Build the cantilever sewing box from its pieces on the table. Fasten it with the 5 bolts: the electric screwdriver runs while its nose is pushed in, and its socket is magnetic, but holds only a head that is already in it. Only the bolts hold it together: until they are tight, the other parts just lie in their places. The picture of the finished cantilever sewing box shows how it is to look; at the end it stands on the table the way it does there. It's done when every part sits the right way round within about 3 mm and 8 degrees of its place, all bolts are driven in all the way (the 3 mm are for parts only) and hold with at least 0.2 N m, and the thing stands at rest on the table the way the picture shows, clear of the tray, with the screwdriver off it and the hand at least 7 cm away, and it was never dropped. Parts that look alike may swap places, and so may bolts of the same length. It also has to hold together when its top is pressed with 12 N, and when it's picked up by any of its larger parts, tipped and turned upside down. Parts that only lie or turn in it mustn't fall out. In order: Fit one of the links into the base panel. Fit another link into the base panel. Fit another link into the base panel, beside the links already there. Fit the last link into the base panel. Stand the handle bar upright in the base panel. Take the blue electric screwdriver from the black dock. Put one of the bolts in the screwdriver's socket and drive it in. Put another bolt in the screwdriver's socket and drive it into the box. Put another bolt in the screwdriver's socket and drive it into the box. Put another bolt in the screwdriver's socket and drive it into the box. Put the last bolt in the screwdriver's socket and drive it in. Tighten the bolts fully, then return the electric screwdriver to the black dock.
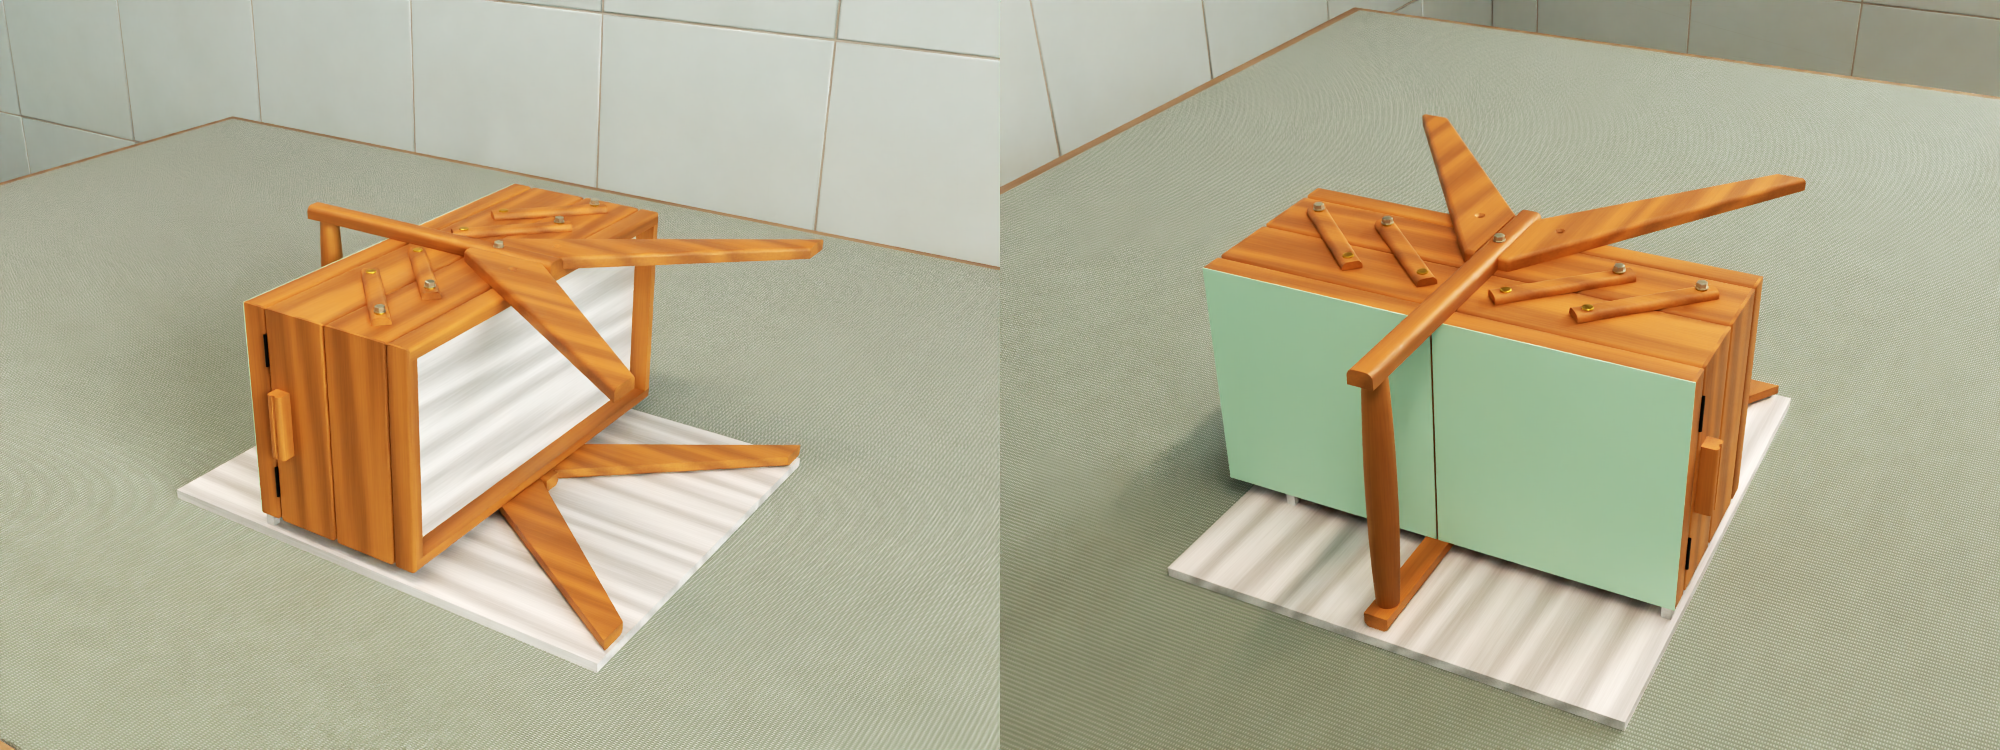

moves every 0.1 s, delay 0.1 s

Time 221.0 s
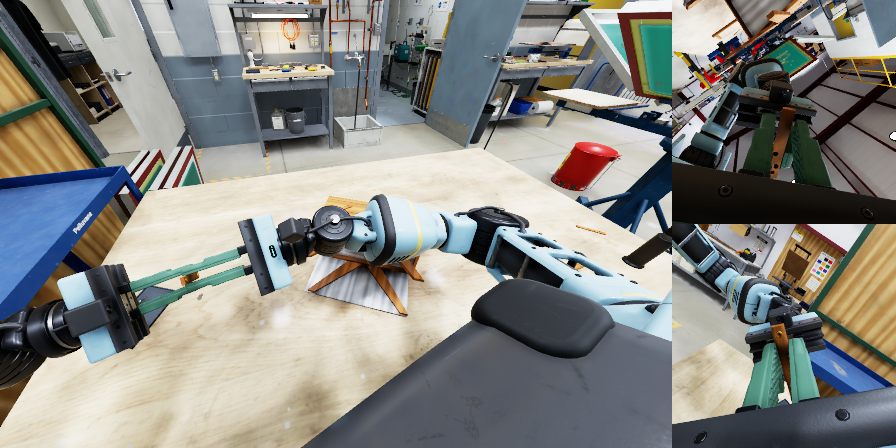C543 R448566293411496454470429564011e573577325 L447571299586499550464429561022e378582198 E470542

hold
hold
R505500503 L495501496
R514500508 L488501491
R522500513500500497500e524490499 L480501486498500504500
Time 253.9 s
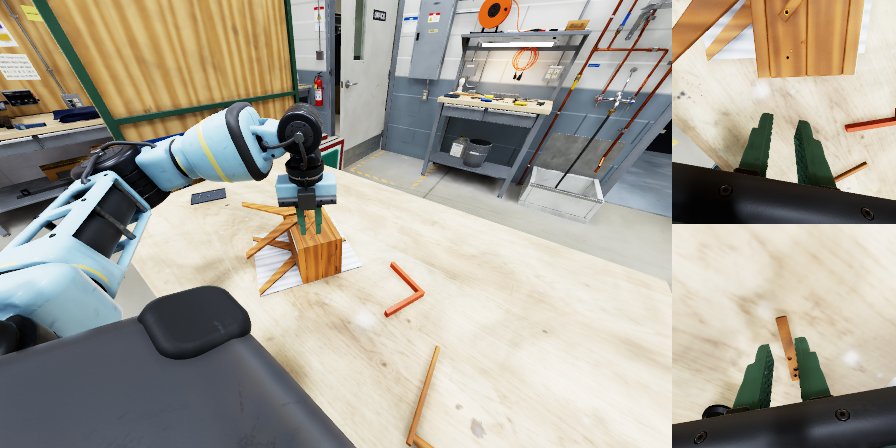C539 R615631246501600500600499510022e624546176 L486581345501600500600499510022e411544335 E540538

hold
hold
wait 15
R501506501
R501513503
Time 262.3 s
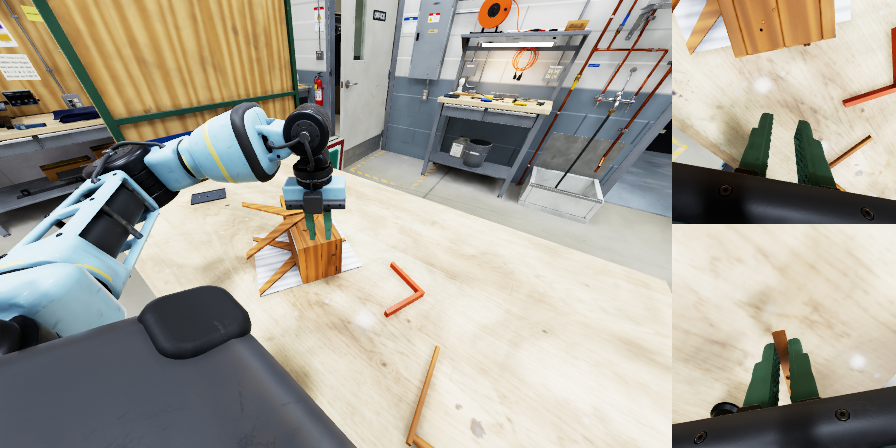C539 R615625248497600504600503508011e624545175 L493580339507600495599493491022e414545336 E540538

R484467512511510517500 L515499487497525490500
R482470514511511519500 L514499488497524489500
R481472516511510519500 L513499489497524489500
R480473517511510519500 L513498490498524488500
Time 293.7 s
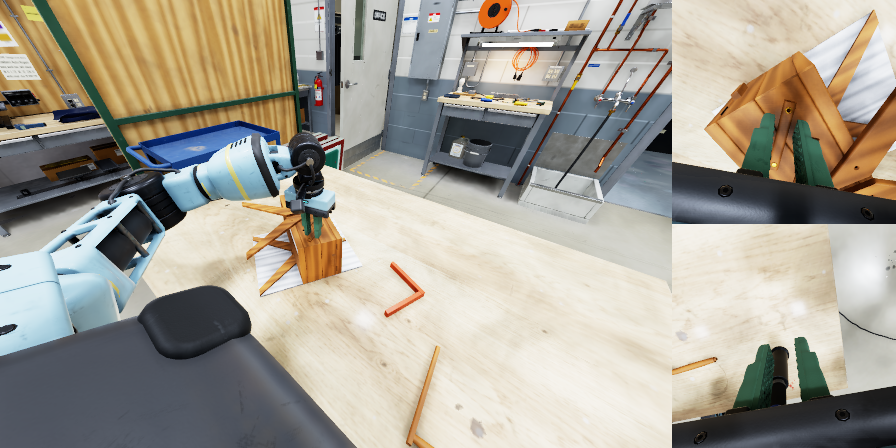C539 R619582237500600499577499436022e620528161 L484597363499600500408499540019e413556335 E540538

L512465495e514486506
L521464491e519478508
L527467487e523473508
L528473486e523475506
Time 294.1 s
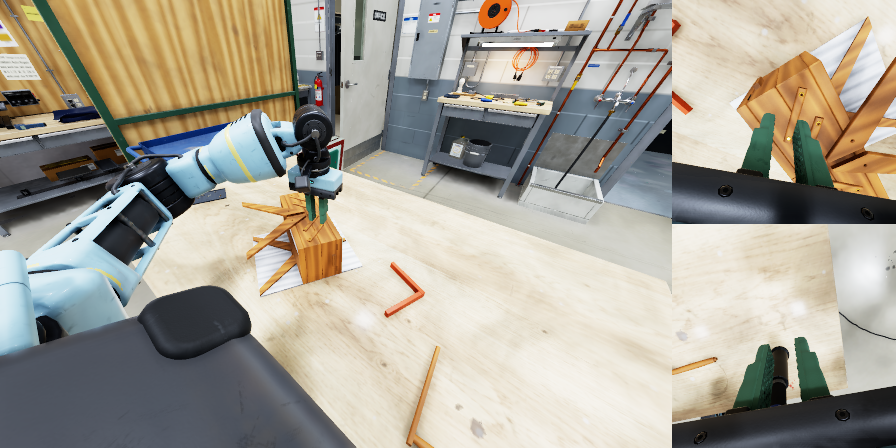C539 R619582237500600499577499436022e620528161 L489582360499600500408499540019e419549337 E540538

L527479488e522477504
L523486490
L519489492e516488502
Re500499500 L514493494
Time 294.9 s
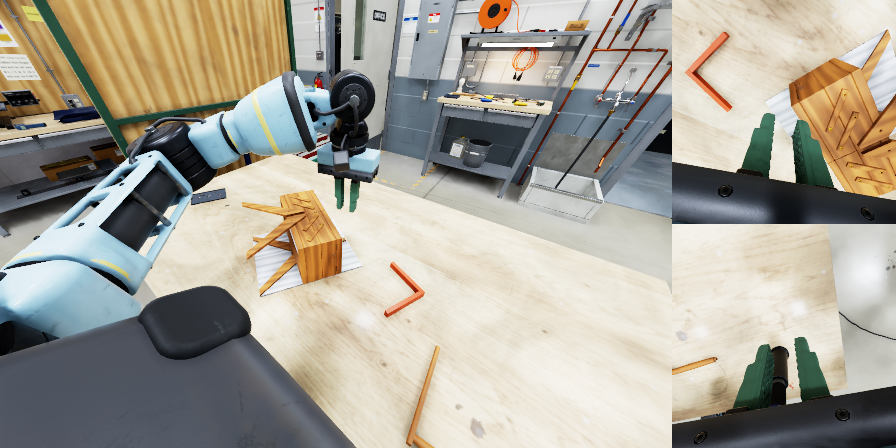C539 R619582237500600499577499436022e620528161 L505571353499600500408499540019e432537340 E540538

hold
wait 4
R500496500
R500489500
R499482500
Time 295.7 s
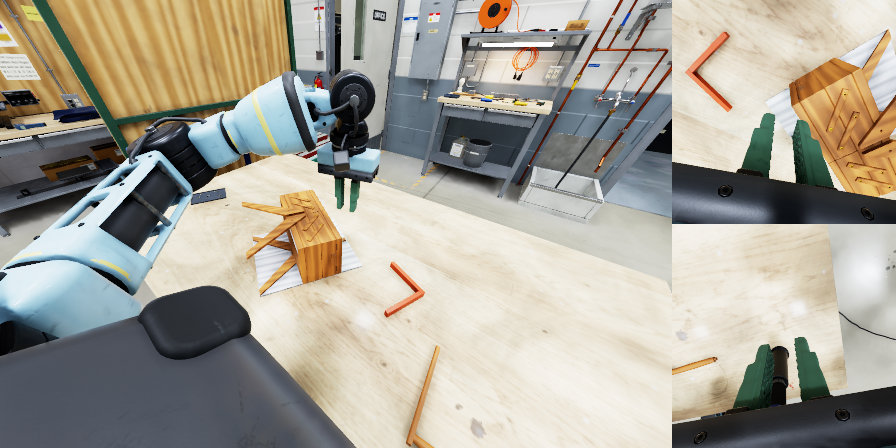C539 R619581237500600499577499436022e620528161 L505571353499600500408499540019e432537340 E540538

R499477500
R499478500
R500484500
R500491500
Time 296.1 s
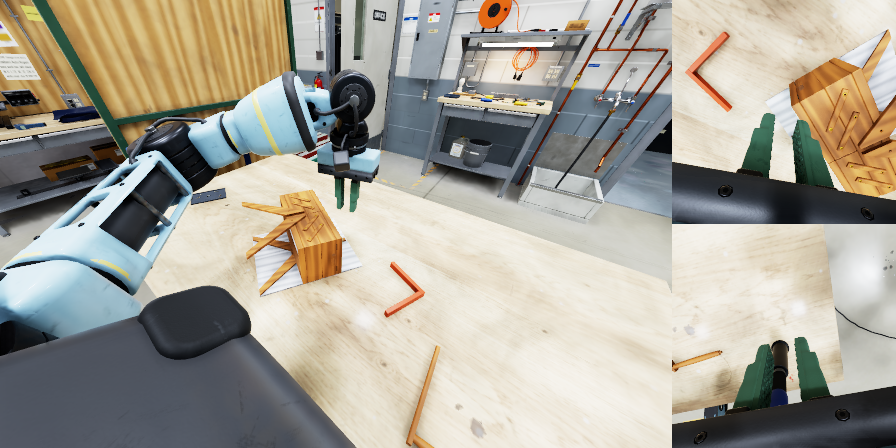C539 R618572237500600499577499436022e620525161 L505571353499600500408499540019e432537340 E540538

R500496500
hold
hold
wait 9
B499502497
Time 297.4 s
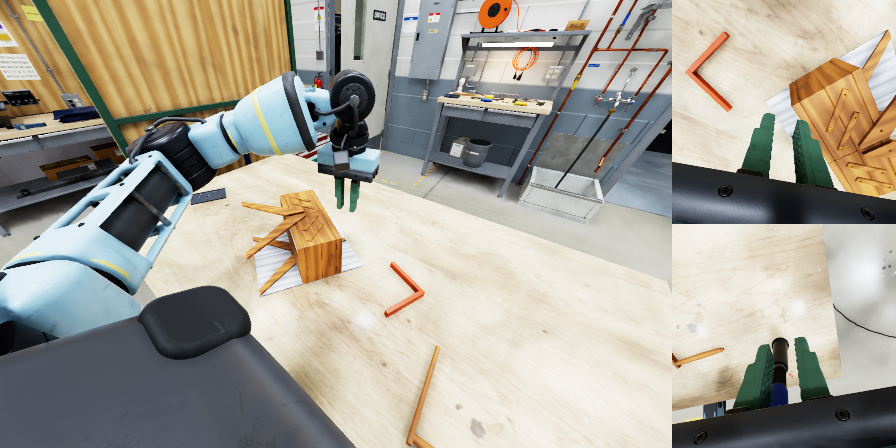C539 R618570237500600499577499436022e620524162 L505571353499600500408499540019e432537340 E540538

B497506490
L499500500 B495512479
B493518469
B491524461
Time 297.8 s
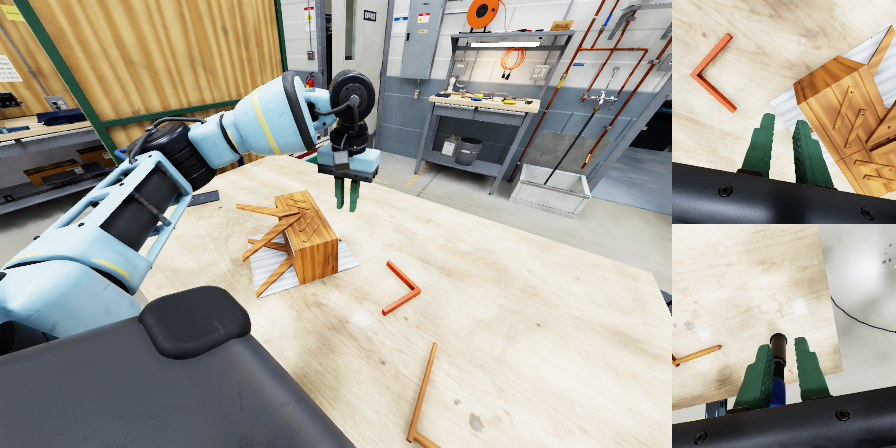C539 R618570237500600499577499436022e621524163 L505570353499600500408499540019e431537339 E540538

B489529454
B487532448
B487534443
B487535441
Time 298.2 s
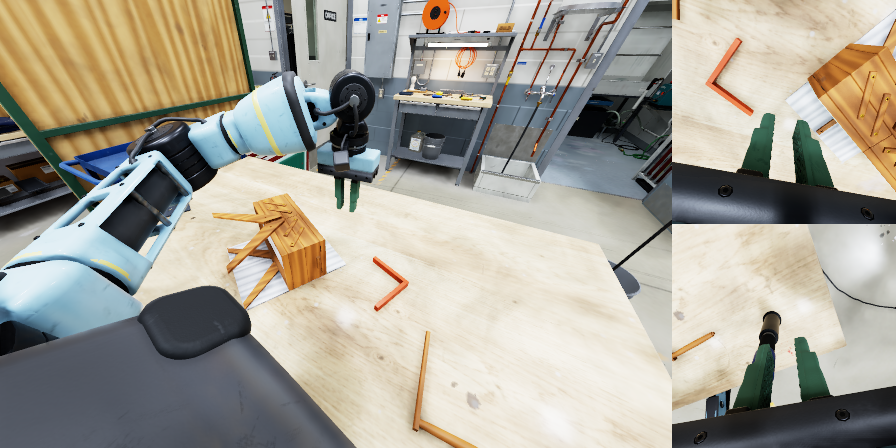C539 R618570237500600499577499436022e620524162 L505570353499600500408499540019e433537340 E540538

B487535441
B487534443
B488532447
B489529452
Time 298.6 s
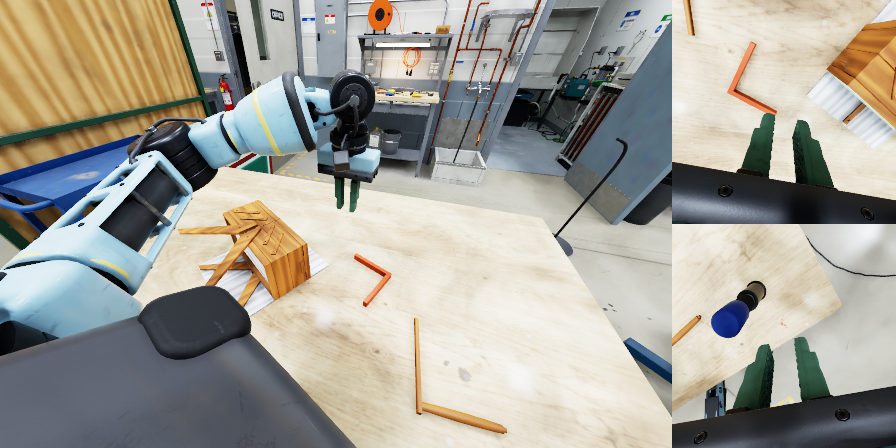C539 R618570237500600499577499436022e622524164 L505571353499600500408499540019e432537338 E540538

B490524459
B492519467
B494514477
B497508487
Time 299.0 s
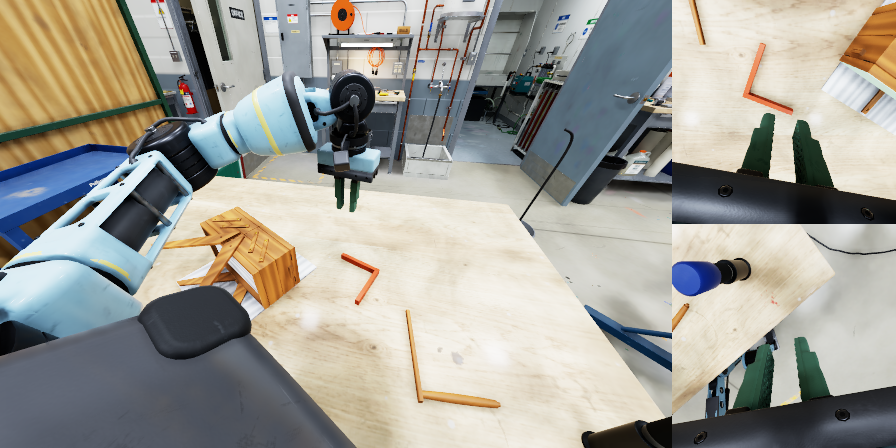C539 R618570237500600499577499436022e621524163 L505571353499600500408499540019e432537339 E540538

hold
hold
hold
hold
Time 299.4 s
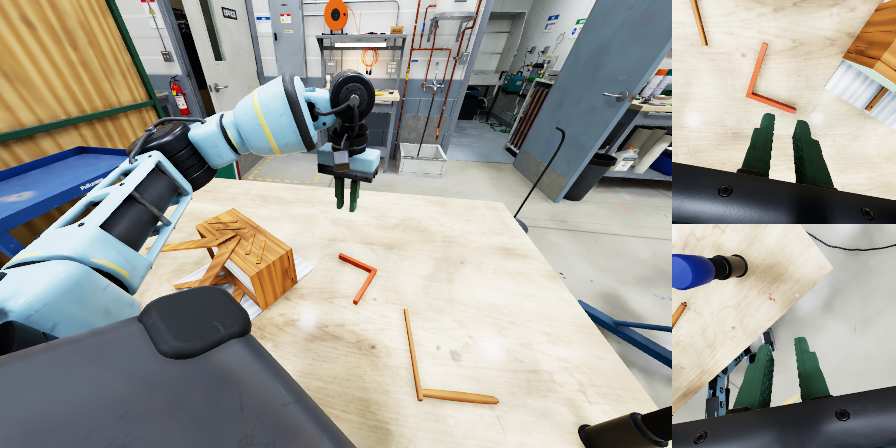C539 R618570237500600499577499436022e619524162 L505571353499600500408499540019e432537340 E540538

hold
hold
hold
hold
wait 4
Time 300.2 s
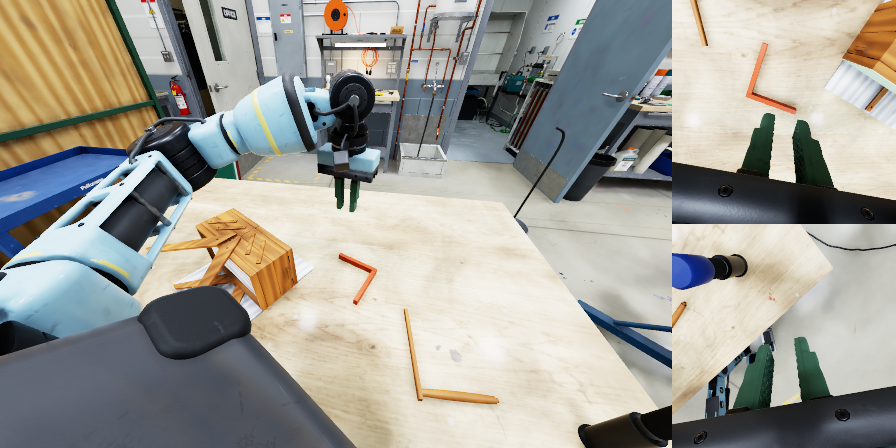C539 R618570237500600499577499436022e620524162 L505571353499600500408499540019e432537340 E540538

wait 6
E497502
E480511
E450526
E417542
E393554
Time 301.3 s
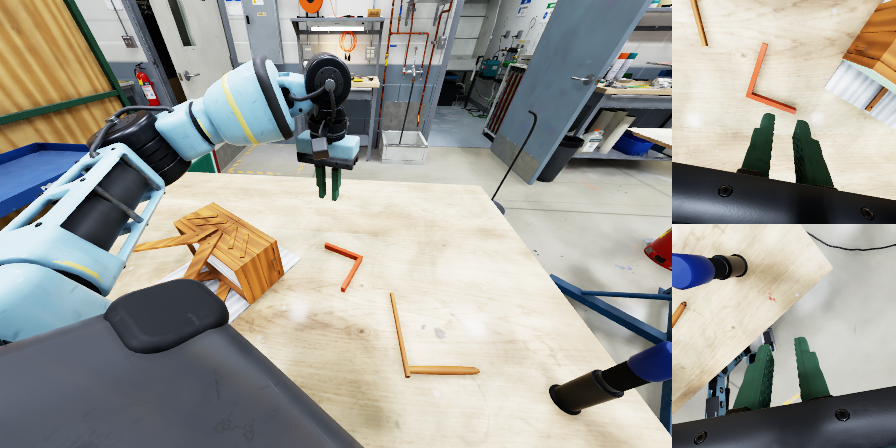C544 R615568258500600499587499450022e629522184 L483569353499600500403499523019e414535327 E530543

E386557
E398551
E426537
hold
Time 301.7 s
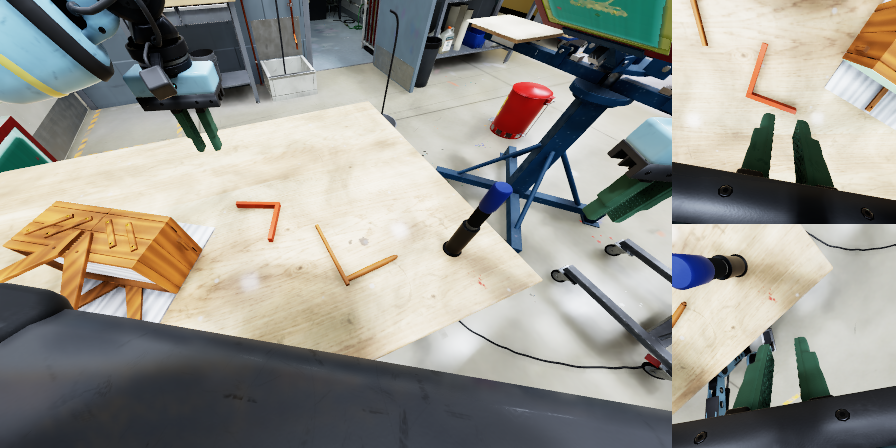C556 R593564304501600500599499489022e636518242 L435564339499600500402499483019e382531287 E506555

hold
hold
hold
hold
hold
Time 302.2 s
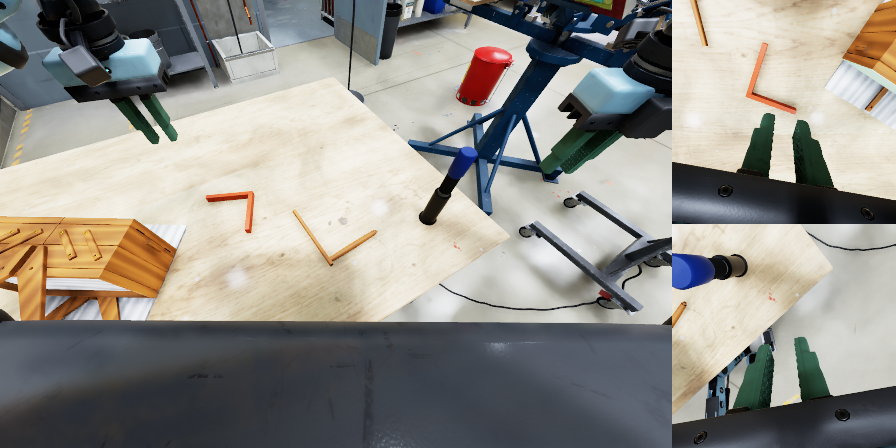C558 R586563314501600500600499499022e635517256 L425564333499600500404499473019e377530276 E500558

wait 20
R498501500500500500511
R489503500500501500500
R479506500500502500500
R469511501500506500500
R461515502500510500500
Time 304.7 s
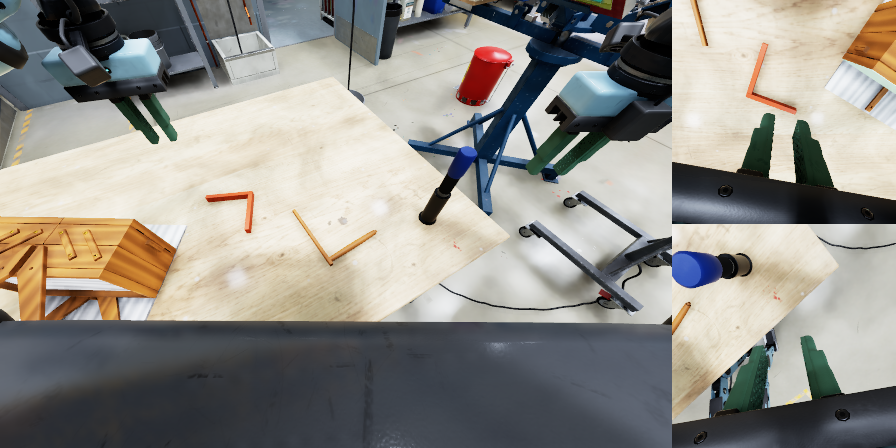C558 R581564314501600500600499497033e633517259 L425563333499600500404499473019e377530277 E500558

R457517502500514500500e479491526
R455518501500516500500
R455519502500517501500
R456522502500517501500
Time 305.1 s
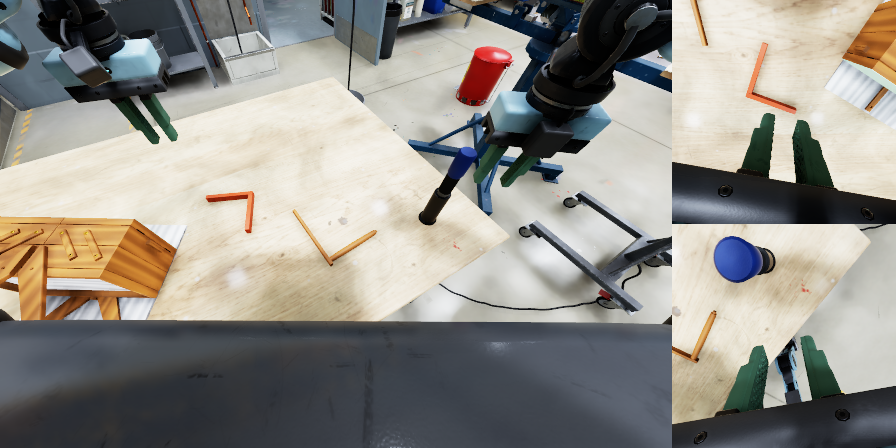C558 R563572315501600499597499478033e624514270 L425564333499600500404499473019e377530277 E500558

R459522501500517500500e471497526
R461524500500517500500
R462527500501517500500
R463531501501517500500
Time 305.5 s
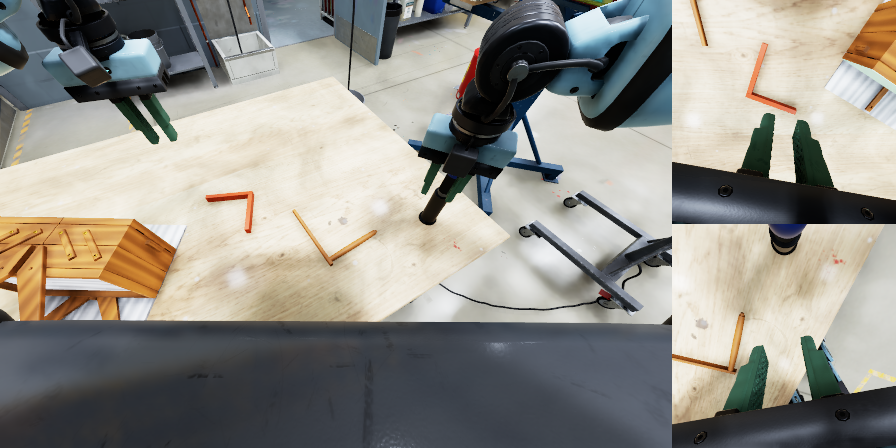C558 R544581315501600499588498453033e611513282 L425564333499600500404499473019e377530276 E500558

R463531502500517501500
R464530501500517501500e466508520
R466532500500517500500
R470534501500516500500
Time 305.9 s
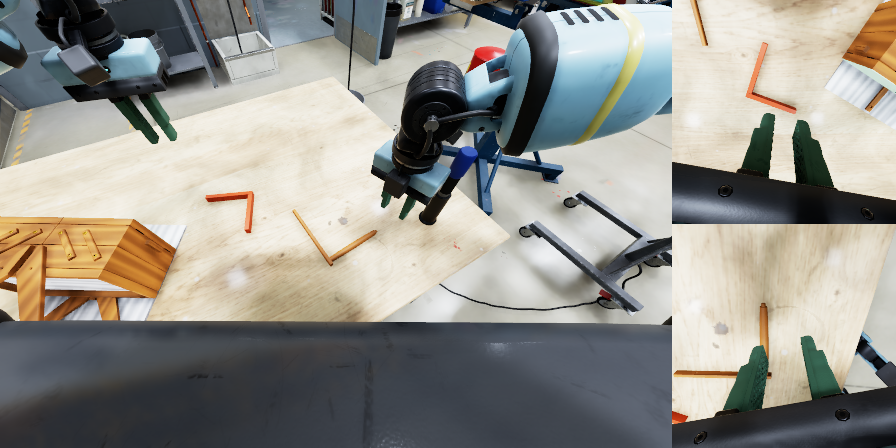C558 R528594315501600499573499432033e596516292 L425563332499600500404499473019e377530276 E500558

R476537501501514501500
R482539501501511500500
R489535501500506500500
R496529501
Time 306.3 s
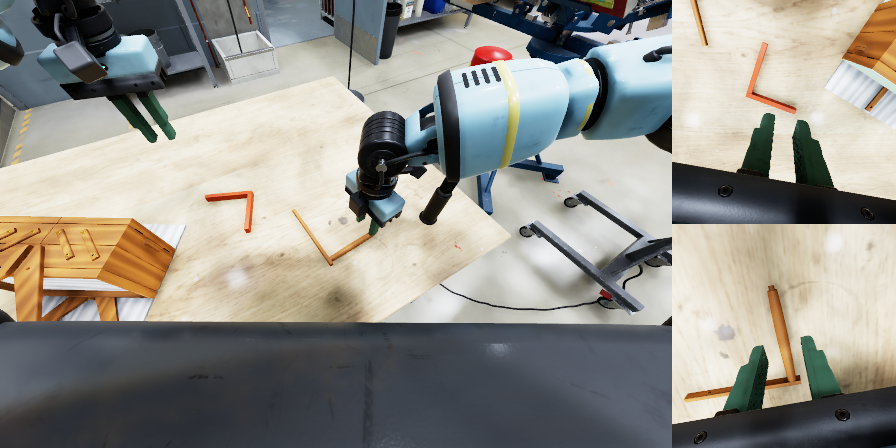C558 R517610315501600499557499418033e584524298 L425563332499600500404499473019e377530276 E500558

R500522500
R501515499
R501507500
R501502500
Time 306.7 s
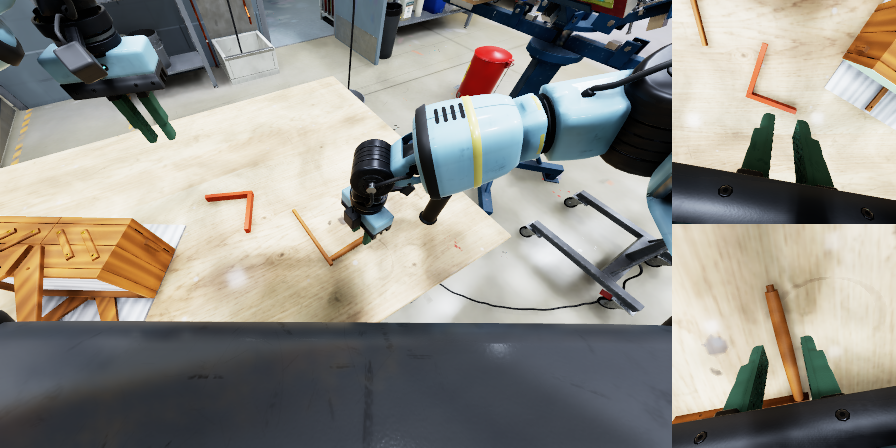C558 R516621315501600499556499417033e581530300 L425563332499600500404499473019e377530276 E500558

hold
hold
hold
hold
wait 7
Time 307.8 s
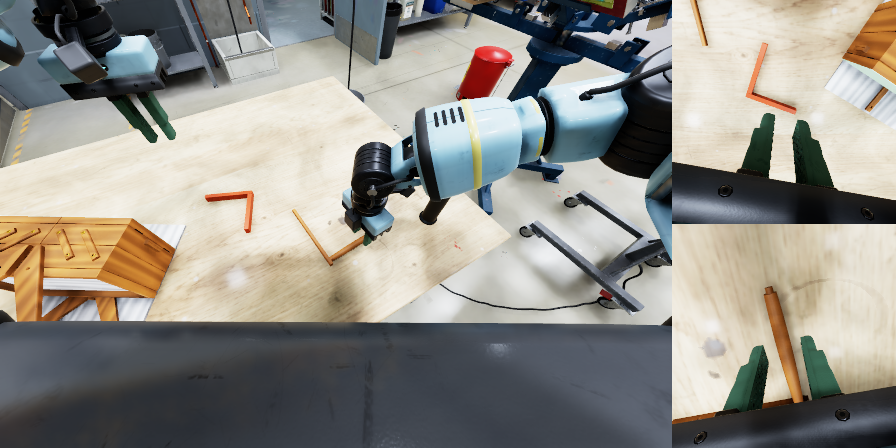C558 R516621315501600499556499417033e582531300 L425563332499600500404499473019e377530276 E500558

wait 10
R499502500
R499507500
R499511500
R498513500
R498513499e494505501
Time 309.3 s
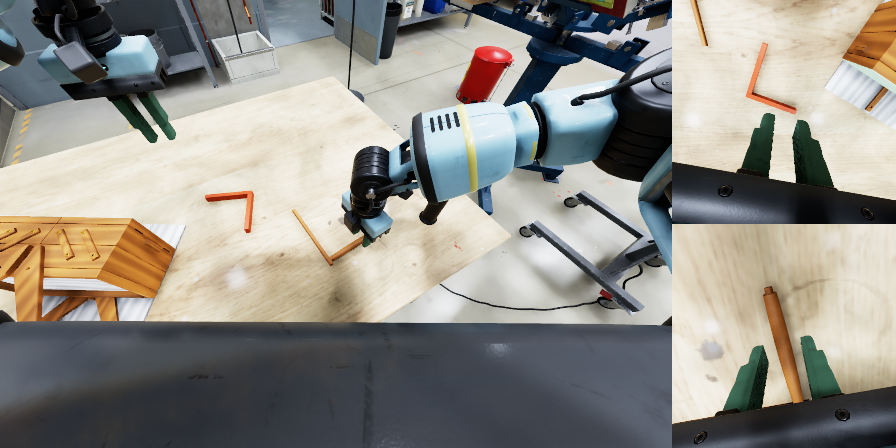C558 R515624315501600499556499417033e581532300 L425563332499600500404499473019e377530276 E500558

R499511499
R499508500
R500505500
hold
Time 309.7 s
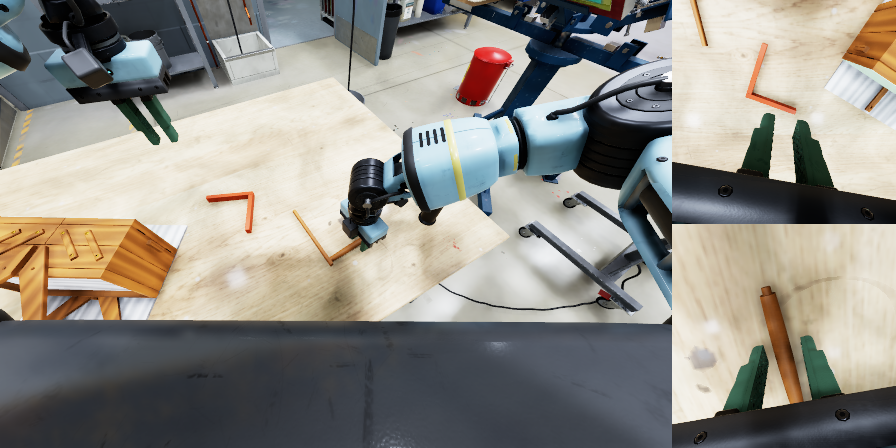C558 R515630316501600499556499417033e579536301 L425564333499600499404499473019e377530277 E500558

R500500500501500500492
hold
R500500499500500500492
hold
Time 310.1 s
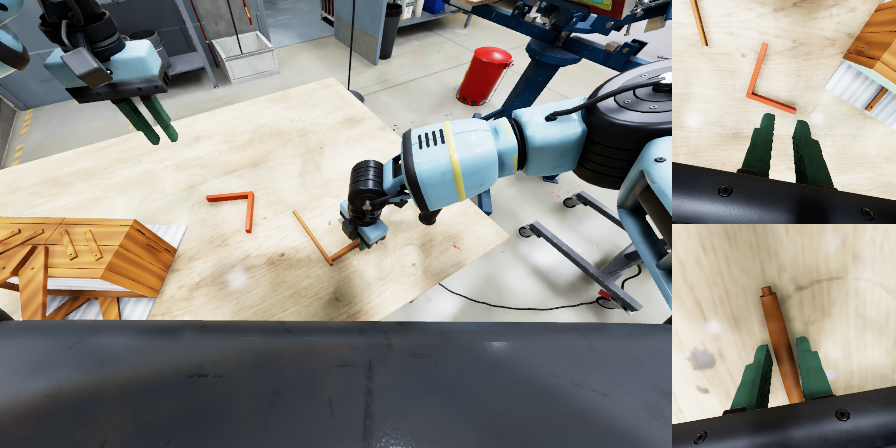C558 R515630316501600500556500417020e579536301 L425564333499600500404499473019e377530277 E500558

R501500500500500500492
hold
R500500500500500500494
hold
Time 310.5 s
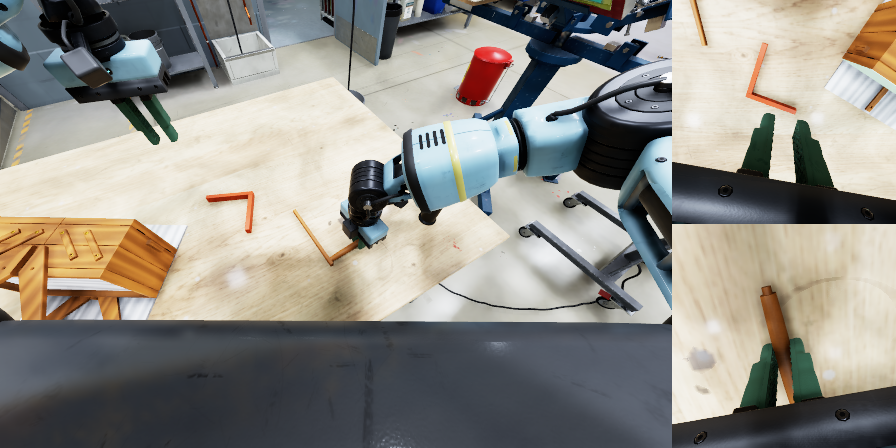C558 R515630316501600500556499417014e579536301 L425564333499600500404499473019e377530277 E500558

hold
hold
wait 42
R500498500 L502500500500500500515
R500490500 L511499498500500499500
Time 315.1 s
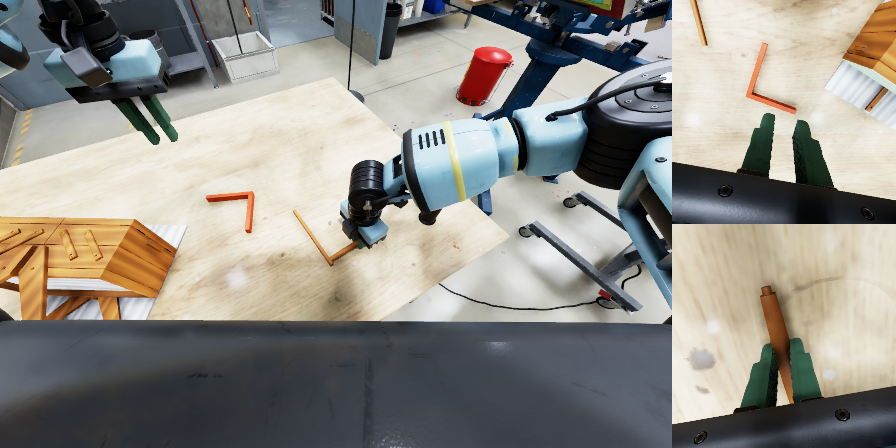C558 R515630316501600500556499417013e579536301 L425564333499600500404499473021e377530277 E500558

R501480500500500501500 L521497495500501496500
R502469501500502502500 L531495493500503491500
R503462501499504504500 L537494492500504486500
R505459501499509509500 L540493492501505482500
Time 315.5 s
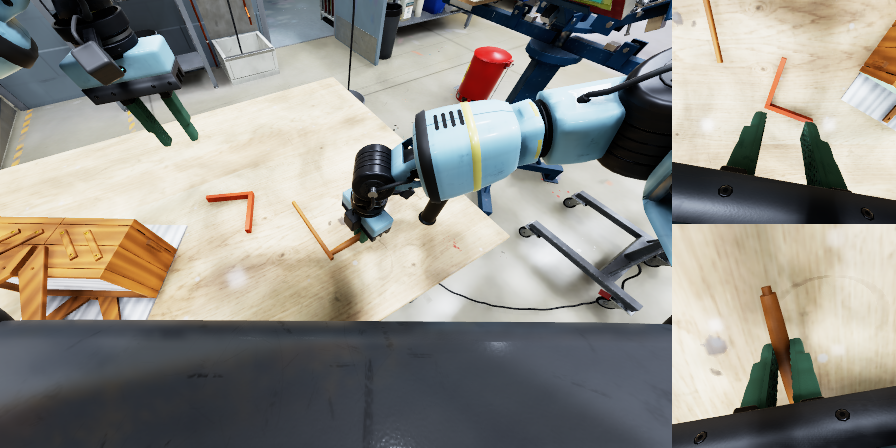C558 R515620316499600500554501416013e582531300 L436562331508600500403508476034e378531278 E500558

R508461501499513513500e538484485 L543494492501506480500
R511463502498514515500 L545493492501506480500
R512464503496515516500 L546492492502506479500e501509502
R512463503495515516500 L545492492503505479500
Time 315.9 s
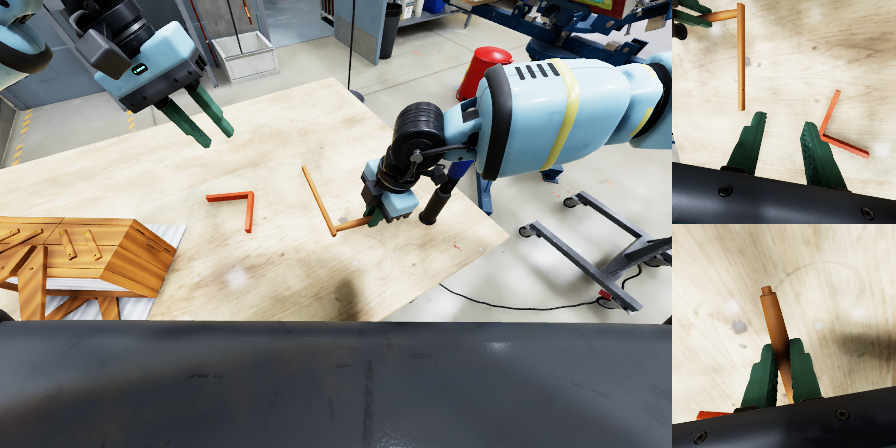C558 R519602316479598500536508407013e597524293 L455559327537593499408536484034e379534279 E500558

R512462502495514516500 L542492491503505479500
R510462502495514515500 L541491491503505479500
R507463504494513515500 L541490492503505480500
R500463504493512514500e517497485 L538491492504504481500
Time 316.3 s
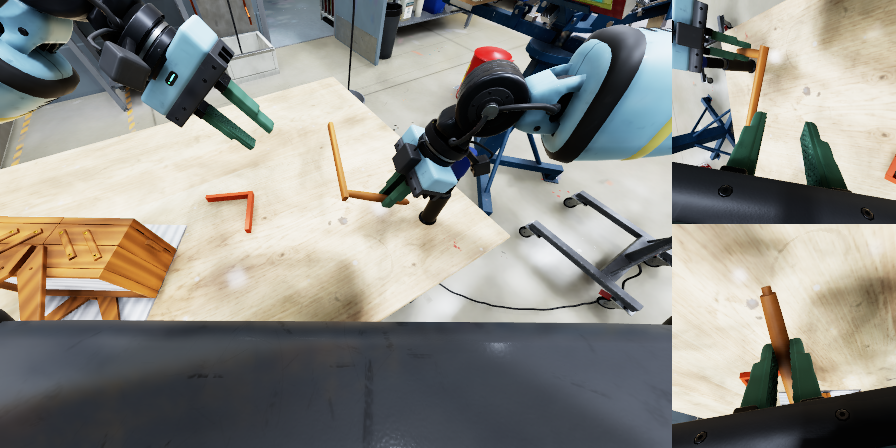C558 R524585317457590500513506401013e614524283 L474555323564577499423564493034e380540280 E500558

R493465503494510512500 L534493493504503483500
R485470501496506508500 L530494495503502487500
R482479501 L526495496502502491500
R483486501 L519496496501501495500
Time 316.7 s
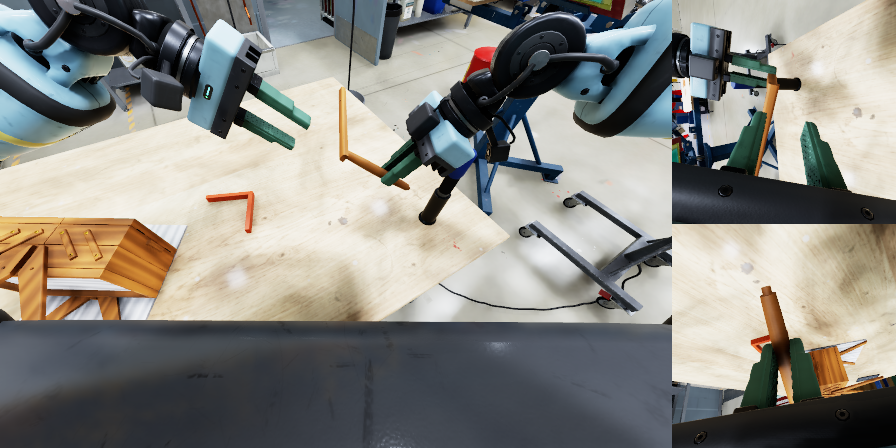C558 R520571318443582500500500400013e618522279 L488552320579561500439579500034e383547283 E500558

R487491500500500501500 L512498497500500498500e504498503
R494495500 L506499498500500499500
hold
R500501500
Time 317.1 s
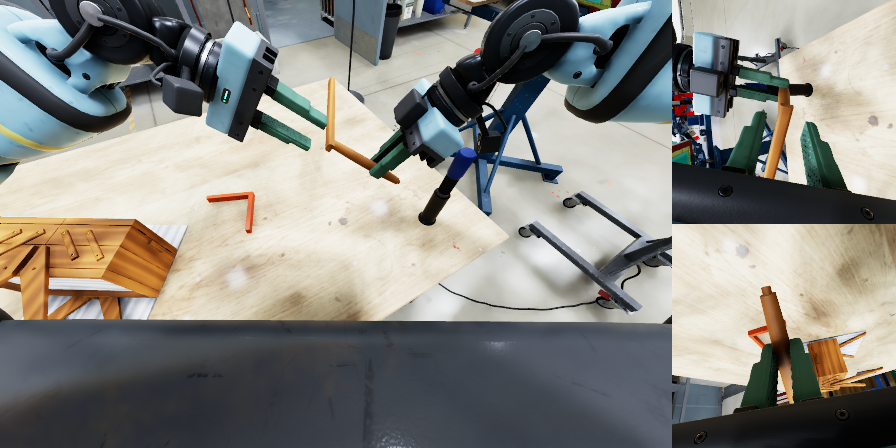C558 R516569319443582499500499400013e614520282 L493552319581558499442581501034e385547285 E500558

hold
hold
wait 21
L505503500
L512507501
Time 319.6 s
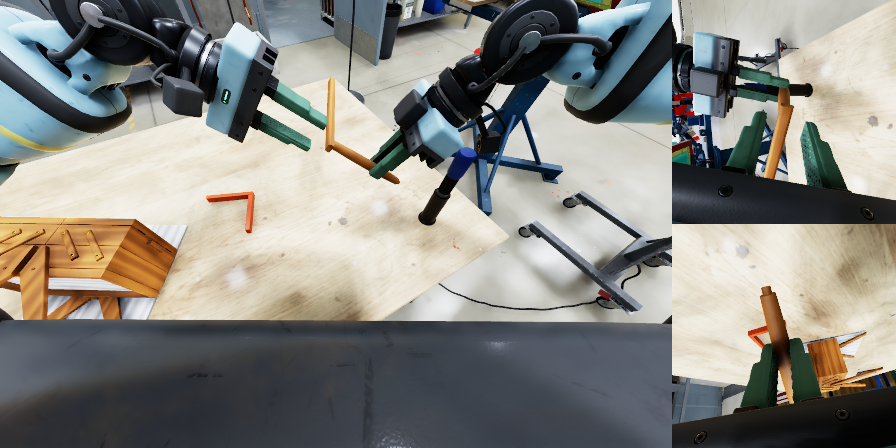C558 R515569319443582499500500400013e614520282 L493552319581558499442581501034e385547284 E500558

L518512501
L521514500
L522516500
L521517501
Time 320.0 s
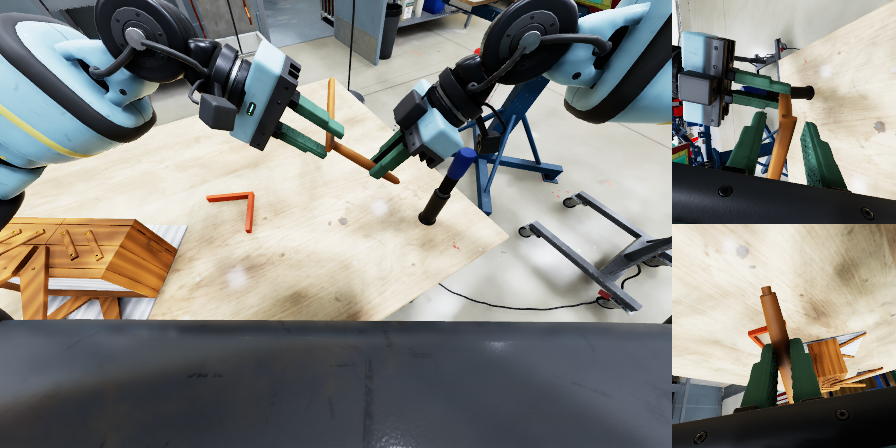C558 R515569319443582499500499400013e614520282 L500557320581558499442581501034e390549287 E500558

L519516501
L516513500
L513509499
L510506499
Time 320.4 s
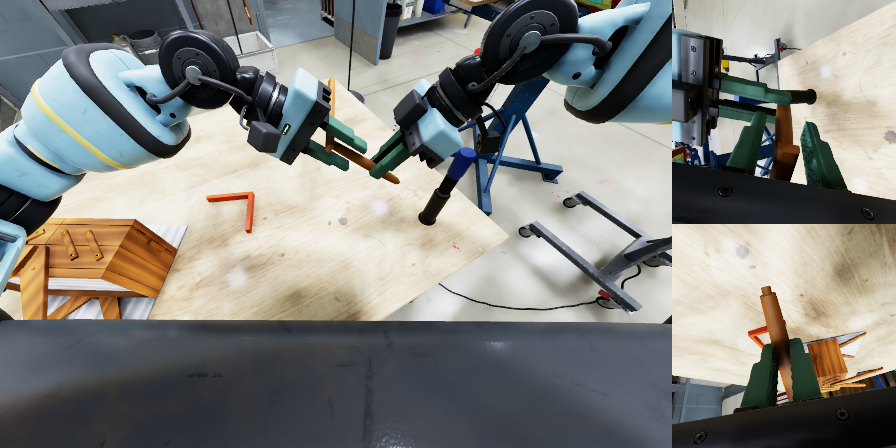C558 R515569319443582499500500400013e614520282 L509564320581558499442581501034e397553291 E500558

L506503500
L502501500e500498502
hold
hold
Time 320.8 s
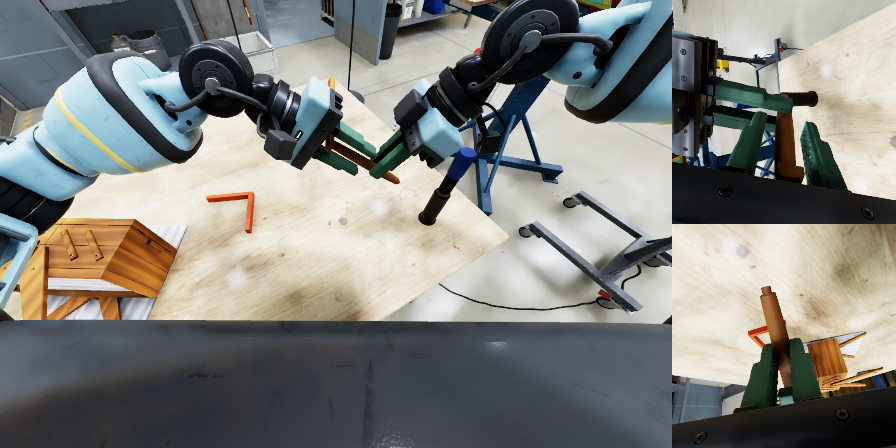C558 R516568318443582499500499400013e614520282 L512564319581558499442581501034e397552292 E500558

L500499500
L500501500500500500466
hold
R500500500
